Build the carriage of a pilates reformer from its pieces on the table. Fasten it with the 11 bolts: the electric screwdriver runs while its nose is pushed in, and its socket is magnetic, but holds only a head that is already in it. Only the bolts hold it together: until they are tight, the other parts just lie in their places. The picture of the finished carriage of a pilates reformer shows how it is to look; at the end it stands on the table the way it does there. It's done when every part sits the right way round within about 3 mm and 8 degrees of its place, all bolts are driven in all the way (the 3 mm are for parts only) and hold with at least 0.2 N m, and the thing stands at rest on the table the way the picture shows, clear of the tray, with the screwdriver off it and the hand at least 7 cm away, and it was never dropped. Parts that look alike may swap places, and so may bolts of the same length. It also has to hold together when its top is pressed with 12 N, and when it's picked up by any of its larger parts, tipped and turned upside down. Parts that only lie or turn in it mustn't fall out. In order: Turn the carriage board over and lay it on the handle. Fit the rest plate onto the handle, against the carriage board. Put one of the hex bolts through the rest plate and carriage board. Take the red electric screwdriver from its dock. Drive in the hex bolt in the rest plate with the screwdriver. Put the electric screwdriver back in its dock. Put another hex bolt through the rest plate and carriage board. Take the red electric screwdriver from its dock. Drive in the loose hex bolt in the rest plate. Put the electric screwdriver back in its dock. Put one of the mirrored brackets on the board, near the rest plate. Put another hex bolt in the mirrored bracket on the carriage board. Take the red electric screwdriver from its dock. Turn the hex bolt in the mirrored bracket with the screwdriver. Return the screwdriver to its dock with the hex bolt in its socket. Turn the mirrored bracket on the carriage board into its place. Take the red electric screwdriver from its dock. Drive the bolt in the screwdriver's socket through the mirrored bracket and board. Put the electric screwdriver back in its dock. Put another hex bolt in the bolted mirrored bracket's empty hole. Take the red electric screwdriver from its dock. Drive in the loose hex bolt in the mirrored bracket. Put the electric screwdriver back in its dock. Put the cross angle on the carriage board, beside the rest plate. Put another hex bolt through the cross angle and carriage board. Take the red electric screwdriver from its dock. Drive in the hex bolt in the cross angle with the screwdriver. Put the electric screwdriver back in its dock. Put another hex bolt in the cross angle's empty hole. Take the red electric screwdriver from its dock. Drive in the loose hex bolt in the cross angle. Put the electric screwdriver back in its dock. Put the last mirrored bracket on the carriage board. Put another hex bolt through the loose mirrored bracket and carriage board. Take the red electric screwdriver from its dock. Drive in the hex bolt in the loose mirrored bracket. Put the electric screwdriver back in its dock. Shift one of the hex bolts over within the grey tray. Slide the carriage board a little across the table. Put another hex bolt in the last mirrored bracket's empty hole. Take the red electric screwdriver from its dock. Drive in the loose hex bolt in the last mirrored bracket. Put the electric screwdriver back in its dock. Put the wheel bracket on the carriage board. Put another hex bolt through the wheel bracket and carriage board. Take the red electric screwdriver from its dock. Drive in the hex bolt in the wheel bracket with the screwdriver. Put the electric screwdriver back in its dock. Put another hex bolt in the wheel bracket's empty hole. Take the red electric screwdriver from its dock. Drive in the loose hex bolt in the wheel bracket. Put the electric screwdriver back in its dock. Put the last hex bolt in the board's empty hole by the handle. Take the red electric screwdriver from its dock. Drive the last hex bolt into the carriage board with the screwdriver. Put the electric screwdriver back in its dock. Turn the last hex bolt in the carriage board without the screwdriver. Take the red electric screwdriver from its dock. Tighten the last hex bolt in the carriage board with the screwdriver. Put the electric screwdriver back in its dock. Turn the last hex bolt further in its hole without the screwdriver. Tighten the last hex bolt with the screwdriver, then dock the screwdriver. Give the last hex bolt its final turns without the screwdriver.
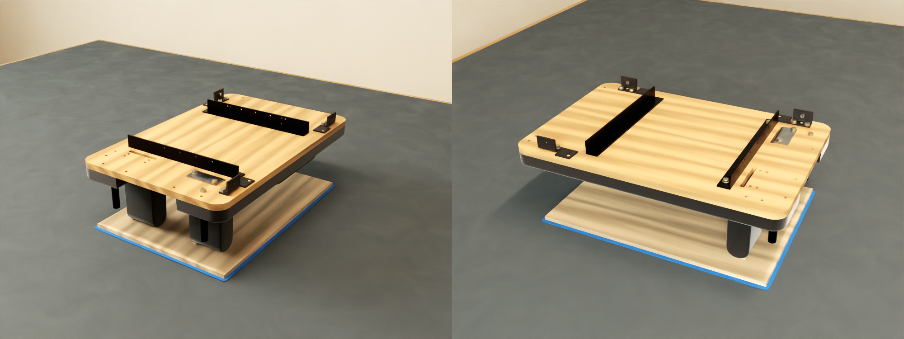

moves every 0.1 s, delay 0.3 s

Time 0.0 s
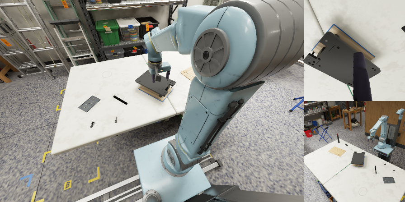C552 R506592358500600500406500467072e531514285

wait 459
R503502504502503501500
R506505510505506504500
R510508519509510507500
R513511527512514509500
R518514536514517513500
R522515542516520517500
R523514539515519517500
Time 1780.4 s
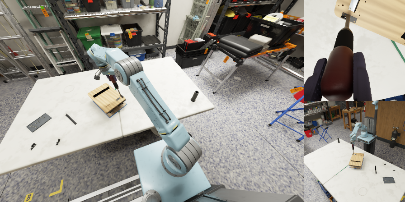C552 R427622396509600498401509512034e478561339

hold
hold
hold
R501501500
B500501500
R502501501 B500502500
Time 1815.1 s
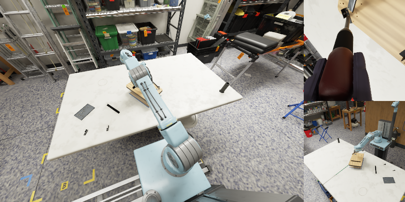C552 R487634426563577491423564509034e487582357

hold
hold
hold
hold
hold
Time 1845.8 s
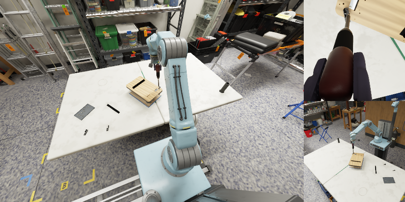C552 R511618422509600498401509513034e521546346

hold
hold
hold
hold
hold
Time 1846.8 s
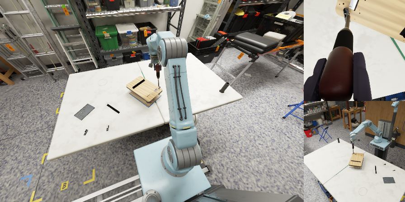C552 R511618422509600498401509513034e521546346

hold
hold
hold
hold
hold
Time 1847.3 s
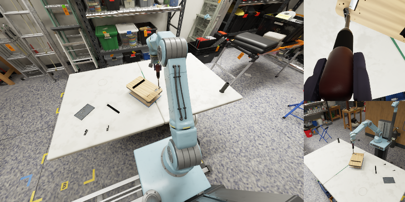C552 R511618422509600498401509513034e521546346

hold
hold
hold
hold
hold
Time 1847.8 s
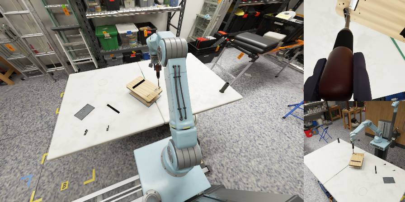C552 R511618422509600498401509513034e521546346

hold
hold
hold
hold
hold
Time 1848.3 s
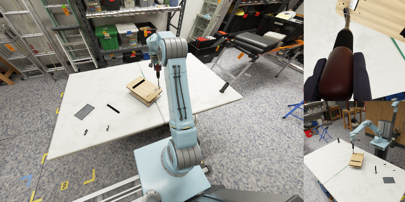C552 R511618422509600498401509513034e521546346

hold
hold
hold
hold
hold
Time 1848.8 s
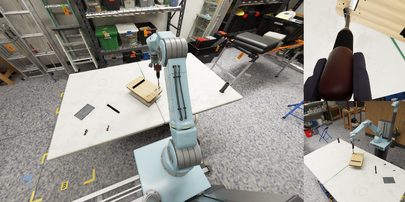C552 R511618422509600498401509513034e521546346

hold
hold
hold
hold
hold
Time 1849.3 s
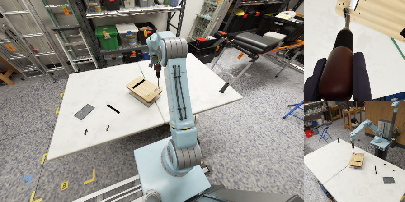C552 R511618422509600498401509513034e521546346

hold
hold
hold
hold
hold
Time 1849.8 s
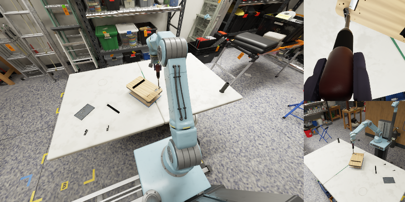C552 R511618422509600498401509513034e521546346

hold
hold
hold
hold
hold
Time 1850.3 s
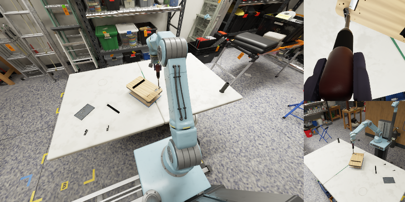C552 R511618422509600498401509513034e521546346

hold
hold
hold
hold
hold
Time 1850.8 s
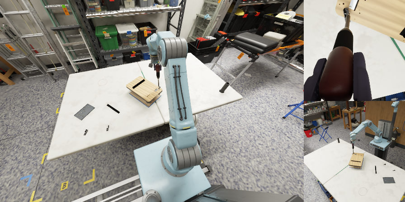C552 R511618422509600498401509513034e521546346

hold
hold
hold
hold
hold
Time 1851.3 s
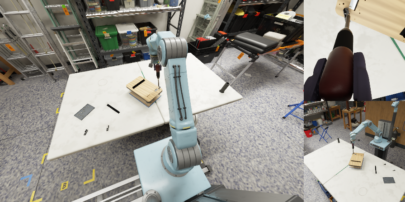C552 R511618422509600498401509513034e521546346

hold
hold
hold
hold
hold
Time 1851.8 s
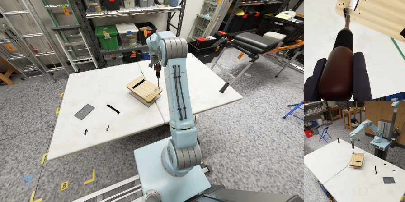C552 R511618422509600498401509513034e521546346

hold
hold
hold
hold
hold
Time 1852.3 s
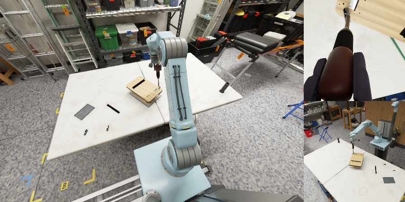C552 R511618422509600498401509513034e521546346

hold
hold
hold
hold
hold
